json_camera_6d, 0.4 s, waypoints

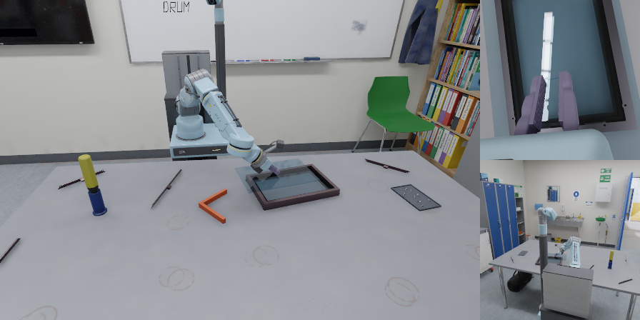R 136 43 1087, 70 49 52, 30 46 -84, 17. Base. Camera 1414, 0 -88 -48
{"arm": {"position": [0.136, 0.043, 1.087], "rotation": [0.653, -0.737, -0.175, 0.295, 0.460, -0.837], "gripper": 0.017}, "base": [0.000, 0.000, 0.000]}

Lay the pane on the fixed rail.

{"arm": {"position": [0.171, 0.050, 1.107], "rotation": [0.656, -0.735, -0.170, 0.304, 0.463, -0.833], "gripper": 0.000}, "base": [0.000, 0.000, 0.000]}
